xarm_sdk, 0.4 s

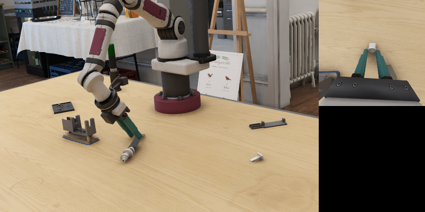R 301 121 18, -53 -2 -85, -5 100 1, 25. Camera 1064 1154 505, -62 -73 -30, -74 66 -9
arm.set_servo_cartesian([301.3, 121.4, 17.9, 179.6, -32.1, -177.0])
arm.set_gripper_position(262)

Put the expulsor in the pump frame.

arm.set_servo_cartesian([302.8, 120.8, 26.9, 179.6, -32.1, -177.5])
arm.set_gripper_position(3)
